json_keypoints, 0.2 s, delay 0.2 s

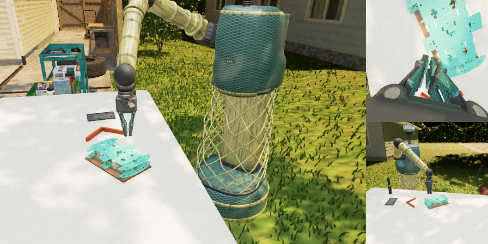R 886 -122 100, 3 3 -100, 67 -74 0, 6. Base. Camera 1633 642 599, -77 -50 -40, -56 83 3
{"arm": {"points": [882.4, -125.0, 219.9, 877.1, -112.1, 100.0, 894.8, -131.5, 100.0]}, "base": [0.0, 0.0, 0.000]}

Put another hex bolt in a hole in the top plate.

{"arm": {"points": [890.0, -111.8, 203.9, 887.5, -99.8, 84.0, 900.5, -115.6, 83.9]}}
